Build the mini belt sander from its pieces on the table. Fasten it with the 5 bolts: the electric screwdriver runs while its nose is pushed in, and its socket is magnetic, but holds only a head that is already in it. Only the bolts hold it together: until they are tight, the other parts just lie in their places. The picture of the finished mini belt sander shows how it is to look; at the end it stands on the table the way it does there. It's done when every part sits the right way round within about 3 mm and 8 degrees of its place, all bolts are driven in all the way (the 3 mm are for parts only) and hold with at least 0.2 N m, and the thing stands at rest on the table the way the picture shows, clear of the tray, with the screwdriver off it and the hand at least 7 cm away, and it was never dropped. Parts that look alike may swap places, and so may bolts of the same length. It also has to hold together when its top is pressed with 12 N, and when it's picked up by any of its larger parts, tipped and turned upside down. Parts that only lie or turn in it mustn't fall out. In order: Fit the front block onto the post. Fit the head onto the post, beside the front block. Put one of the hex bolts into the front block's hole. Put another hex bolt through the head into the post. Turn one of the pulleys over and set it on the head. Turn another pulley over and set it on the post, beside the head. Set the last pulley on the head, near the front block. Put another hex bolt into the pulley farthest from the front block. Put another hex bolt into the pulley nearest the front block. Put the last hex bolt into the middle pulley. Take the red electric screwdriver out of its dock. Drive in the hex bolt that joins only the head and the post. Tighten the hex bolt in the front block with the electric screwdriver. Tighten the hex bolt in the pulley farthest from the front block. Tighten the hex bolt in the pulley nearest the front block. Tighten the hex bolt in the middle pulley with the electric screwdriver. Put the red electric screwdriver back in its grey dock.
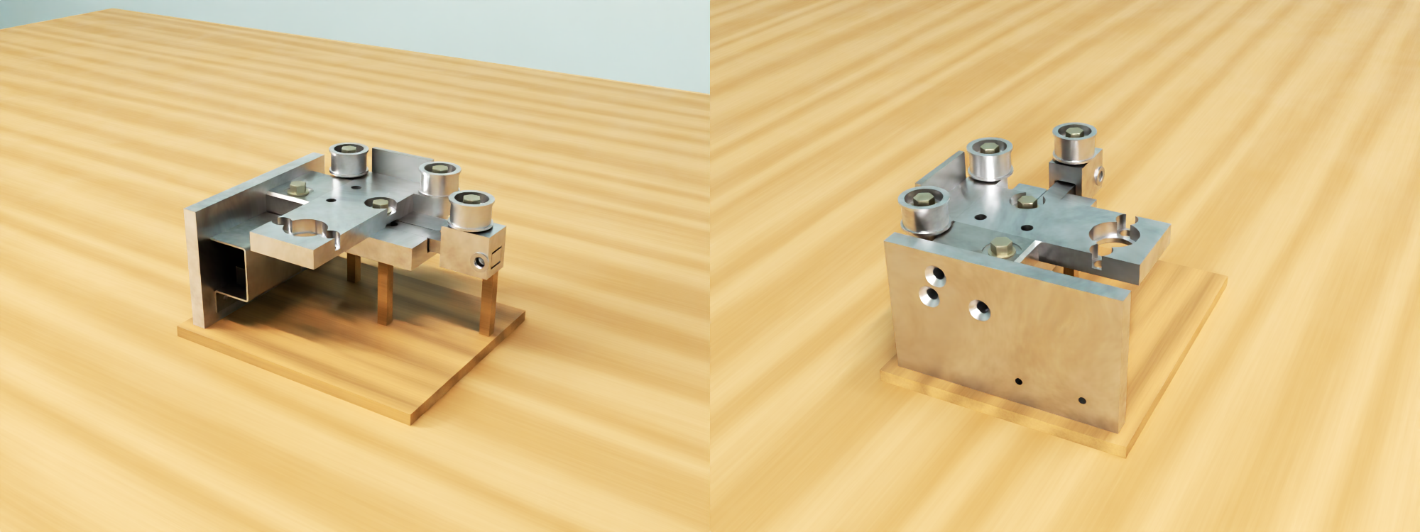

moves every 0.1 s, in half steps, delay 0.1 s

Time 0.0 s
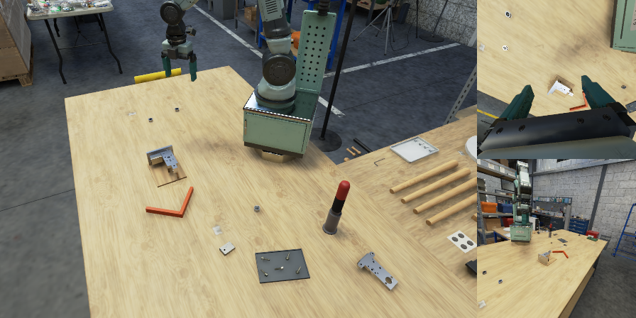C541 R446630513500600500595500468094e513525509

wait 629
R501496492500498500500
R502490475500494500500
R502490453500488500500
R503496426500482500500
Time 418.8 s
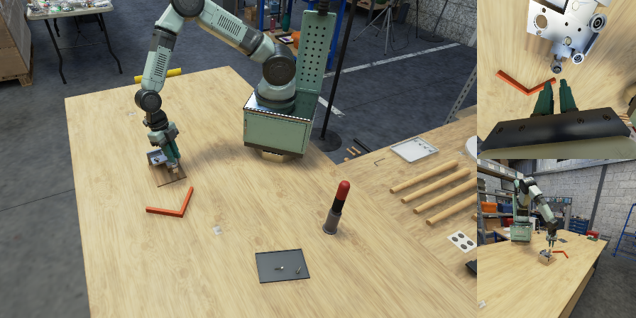C541 R446682452527595485550499586017e460562502

R576494424503484508500
R576498424503484508500
R578500425503484508500
R582502423503484508500
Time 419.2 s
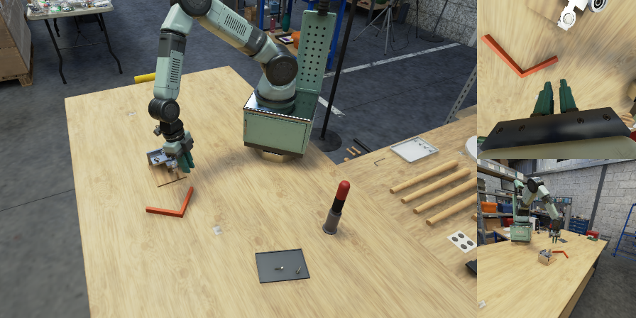C541 R462681437523597491541499591017e467558485

R580504423503484508500
R578504423501484508500
R580504423501484506500
R578506423501484506500
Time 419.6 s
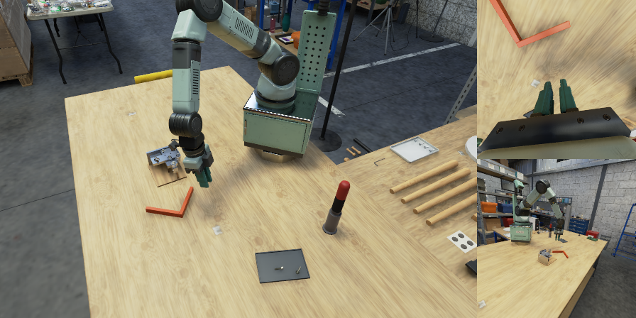C541 R478681420519598495530499595017e476557468

R578508421501484508500
R578510421501484508500
R576510426501486508500
R575512428501486508500
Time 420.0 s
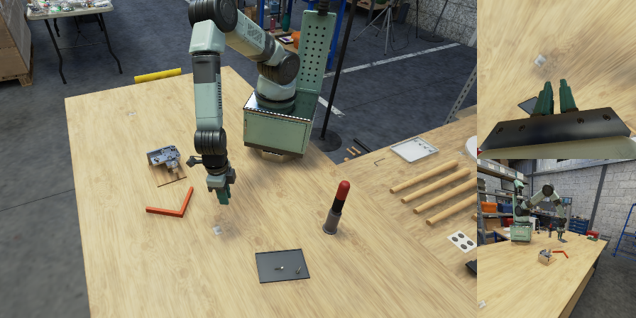C541 R494683404514599498519499598017e487560452

R576514426499484508500
R574518424499484508500
R574522422499484508500
R574526424499486506500
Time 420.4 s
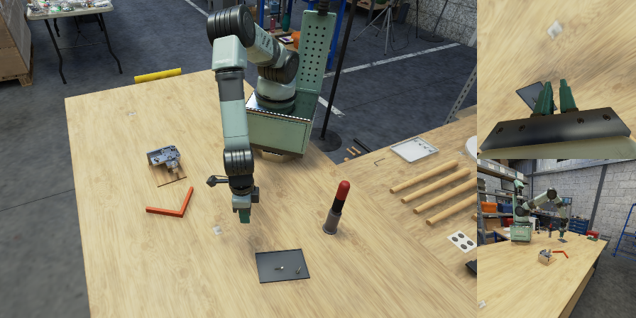C541 R510686388508600500508499600017e500567439

R572530426499486506500
R569538429499486508500
R565546432499486508500
R551548446497488507500
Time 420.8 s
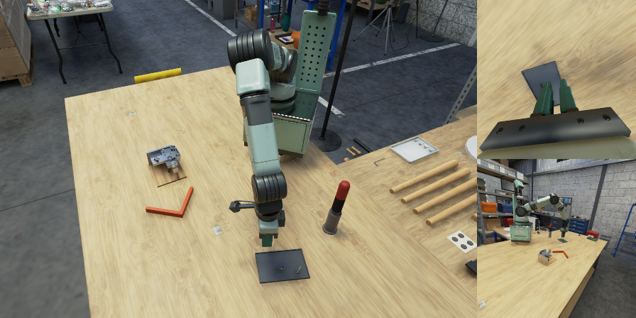C541 R525693372503600501497499600017e512579427

R544548460497490505500
R528542473
R514532485
R503520493
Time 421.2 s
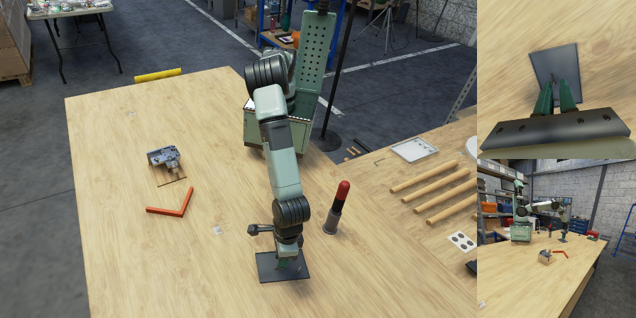C541 R532703365500600500492500600017e518589422

hold
R500502500
hold
hold
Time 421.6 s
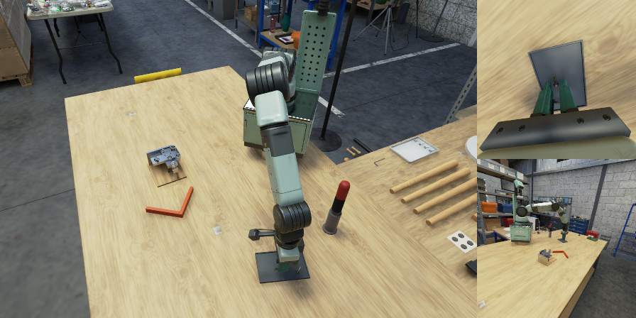C541 R533705364500600500492500600017e518589422

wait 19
R500502500
R500508498
R500512498502498500500
R500514500
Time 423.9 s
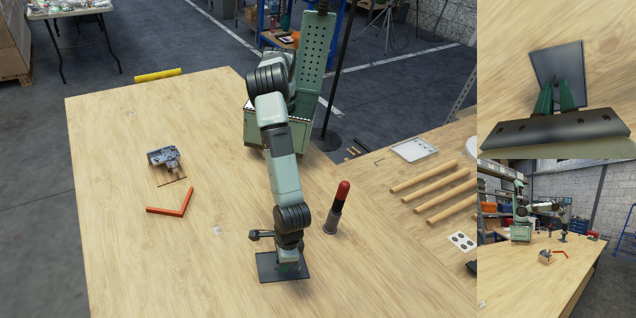C541 R533706364500600500491500600017e518591421

R500512500500500500500
R500510500
R500508500
R500506500500500500483
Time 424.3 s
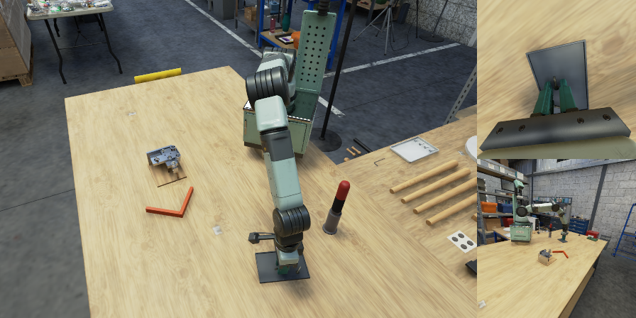C541 R533708364500600500491500600017e518593421

hold
hold
hold
hold
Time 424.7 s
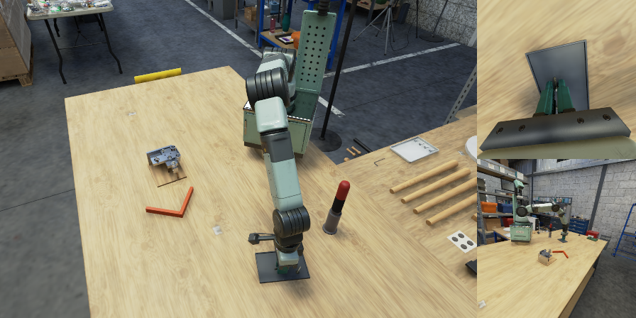C541 R533708364500600500491500600011e518593421

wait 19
R500498500
R500484500
R496470499
R475462496500504500500
R448468495500510500500
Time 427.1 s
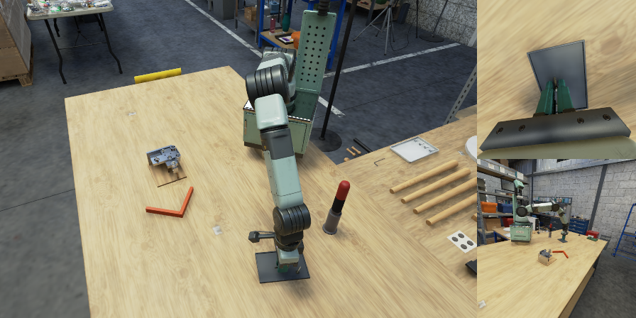C541 R532704364500600500491500600011e517589422

R419482492500516500500
R401496489500518500500
R401510491502518500500
R407520492500518500500
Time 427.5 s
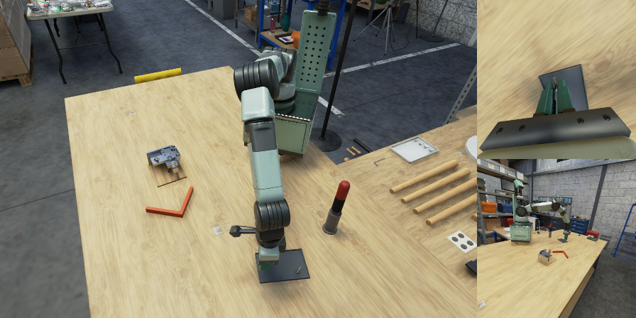C541 R515701362501600500503500600011e507591424

R428528494500514500500
R455530496500508500500
R480526500
R494520501
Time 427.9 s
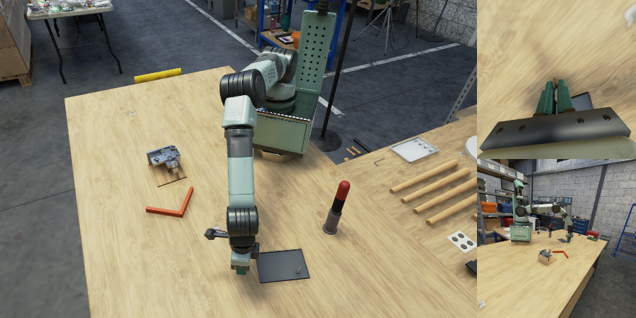C541 R502707361501600501511499599011e502597424

R500512500
R500508500498500500514
R500502498498500500506
hold
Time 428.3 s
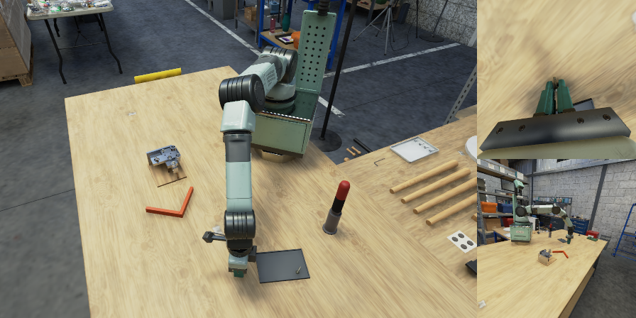C541 R502709362501600500511500599012e502598424

hold
hold
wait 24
R500500500501500506500
R500498502502500512500
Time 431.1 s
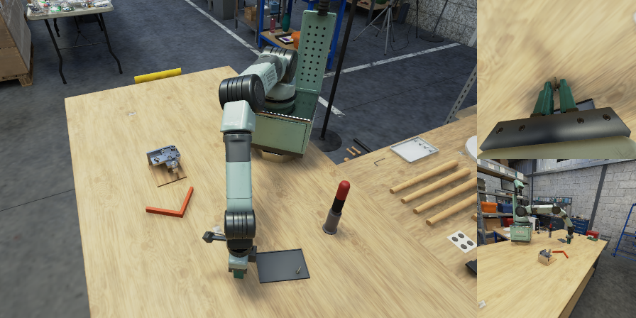C541 R501709361500600500511500599017e503598424

R500496502504500522500
R498494500503500530500
R498492498504500534500
R498492500505500538500
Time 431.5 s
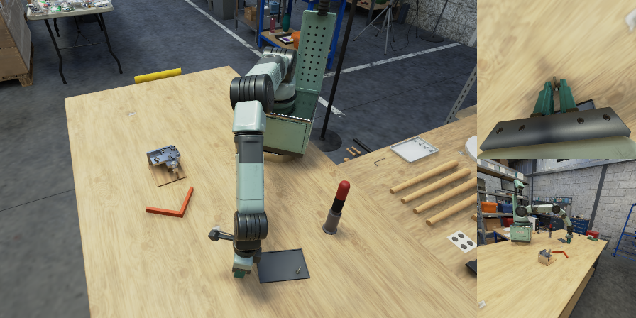C541 R501708362484599502511500599017e514596421

R498494500503500538500
R498496500503498538500
R498496500505500540500
R498496500505500540500
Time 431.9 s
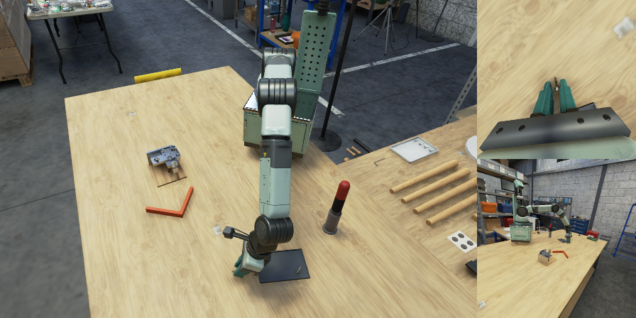C541 R501707362458591505511500599017e530599418

R498496500503500538500
R498498500503498538500
R498498500505498538500
R498498500505500538500
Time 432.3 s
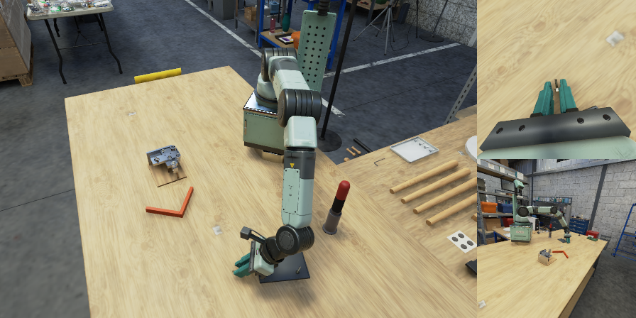C541 R500706362435576507511500599017e543608417

R498498500503500538500
R500500500502500534500
R500500500503500528500
R498500500502500522500
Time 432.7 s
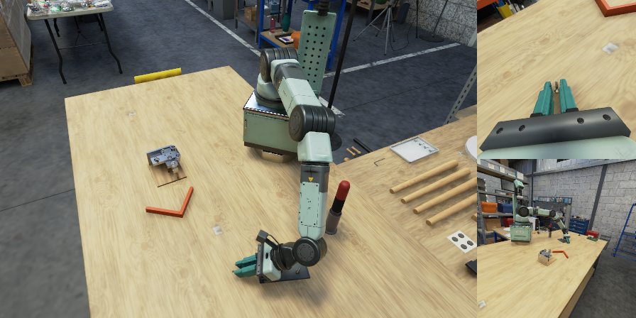C541 R500706362418557509511500599017e550620418

R498500500500500514500
R498502500501500508500
R500500500501500506500
hold
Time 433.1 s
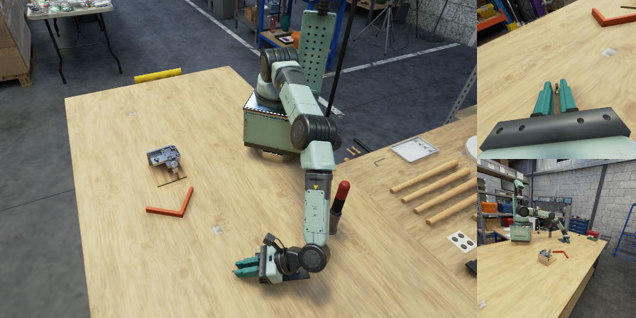C541 R500706362413549510511500599017e552625419

hold
hold
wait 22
R500502500500498502500
R500502500500498502483
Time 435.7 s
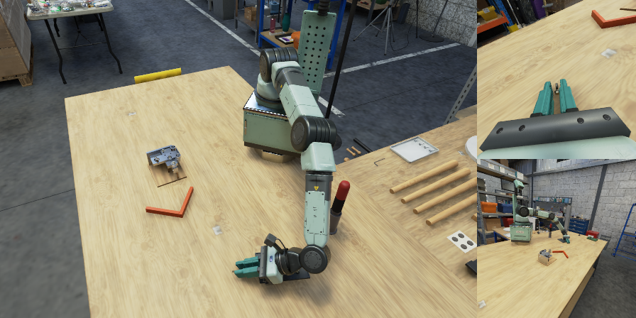C541 R500706362413548510511500599017e552626419

hold
hold
hold
hold
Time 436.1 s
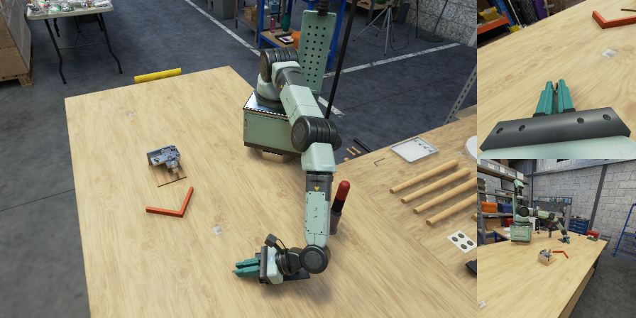C541 R500706362412547509510500599011e552626419

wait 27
R500498500
R500488500
R500472502
R495454509500502498500
R491440520499506494500
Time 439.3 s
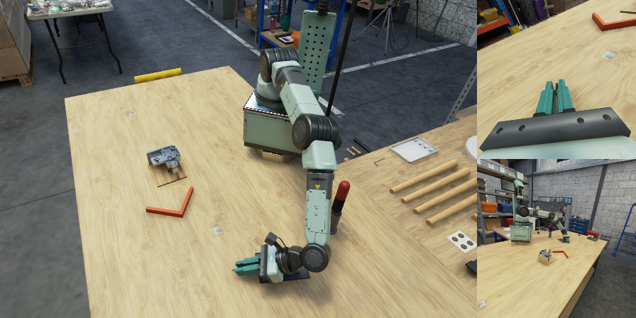C541 R500703362412547509510500599011e553619418

R479434540500514486500e496392501
R466440561498520478500
R453448577495526472500
R452462586493528471500
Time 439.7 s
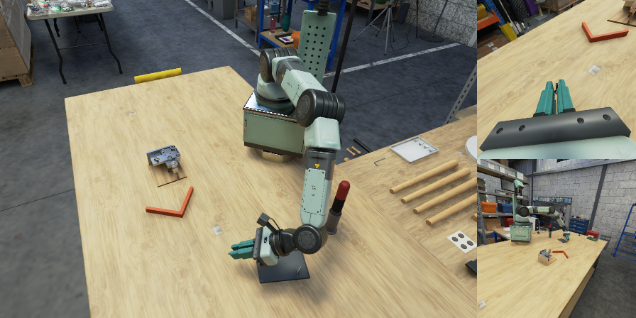C541 R494690372419557517520500598011e549596420

R451468590493528471500
R452476588491526471500
R451482590489528471500
R449486592489528471500
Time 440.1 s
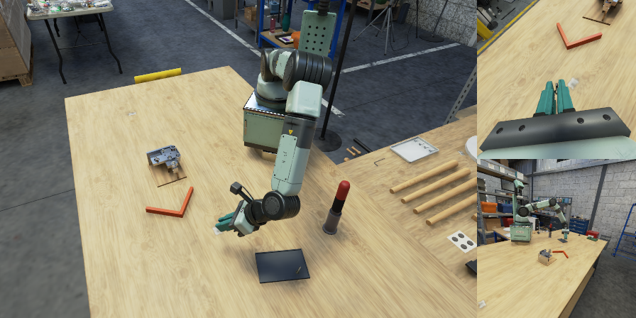C541 R484684390437573526538500592011e536576425

R451490592487528472500
R451490592485528474500
R453492590485526474500
R451490590483528475500
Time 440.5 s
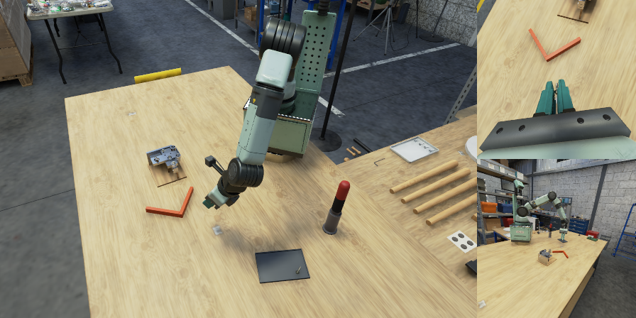C541 R474682410458586528556500583011e519562435

R452492588482528477500
R451496588482526477500
R452500588480526477500
R454500587478526479500
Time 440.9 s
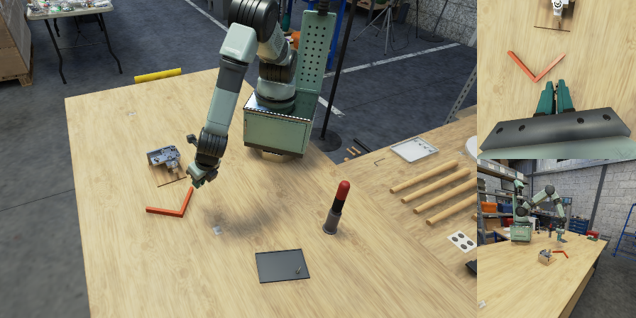C541 R464681428479595522571500570011e501553449

R455502589478528481500
R453502592476528482500
R455504589475526482500
R453506592475526482500
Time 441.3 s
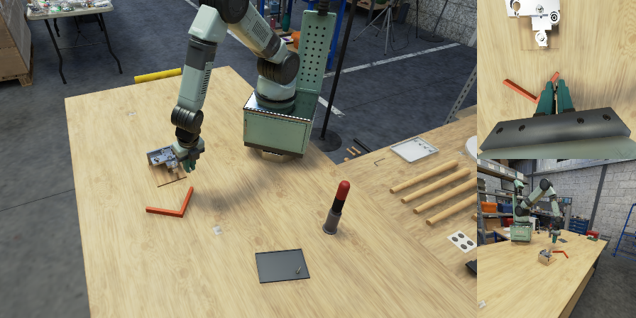C541 R455681447495599508583500555011e483549470

R451506592475528484500
R450504594473528486500
R451504592472526489500
R451508592472526489500
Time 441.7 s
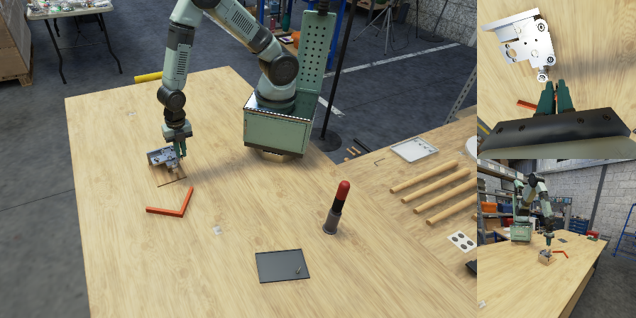C541 R446682466505599490592500538011e469551500

R455510579474524492500
R461510568479522494500
R471512552485516497500
R481514532489510498500
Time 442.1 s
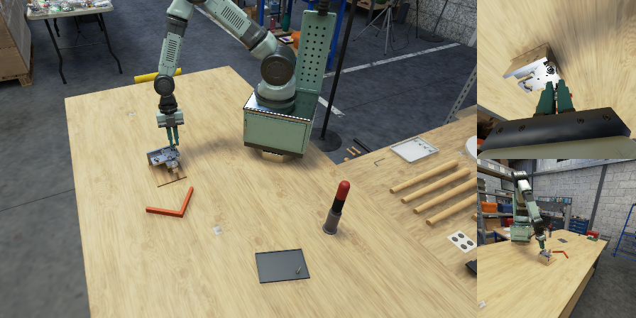C541 R437684482507596472597500523011e465558526

R489510518
R495504507
hold
hold
